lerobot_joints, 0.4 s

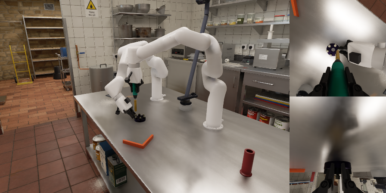R joints 2 32 17 115 38 57 43, 455 -65 35, -42 54 -73, -79 -61 0, 16. L joints 25 12 21 102 -5 66 79, 441 -40 231, 0 0 -100, 53 -85 0, 33. Camera 1022 1076 584, -48 -82 -31, -86 51 -2
{"right_j1.pos": 1.8, "right_j2.pos": 32.0, "right_j3.pos": 17.4, "right_j4.pos": 115.0, "right_j5.pos": 37.6, "right_j6.pos": 57.1, "right_j7.pos": 43.1, "right_grip.pos": 18, "left_j1.pos": 24.8, "left_j2.pos": 12.2, "left_j3.pos": 21.2, "left_j4.pos": 102.3, "left_j5.pos": -4.5, "left_j6.pos": 66.4, "left_j7.pos": 79.3, "left_grip.pos": 37}

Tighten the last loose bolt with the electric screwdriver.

{"right_j1.pos": 1.8, "right_j2.pos": 31.9, "right_j3.pos": 17.4, "right_j4.pos": 115.0, "right_j5.pos": 37.6, "right_j6.pos": 57.1, "right_j7.pos": 43.1, "right_grip.pos": 0, "left_j1.pos": 25.0, "left_j2.pos": 12.4, "left_j3.pos": 21.8, "left_j4.pos": 101.4, "left_j5.pos": -4.3, "left_j6.pos": 66.8, "left_j7.pos": 76.5, "left_grip.pos": 0}
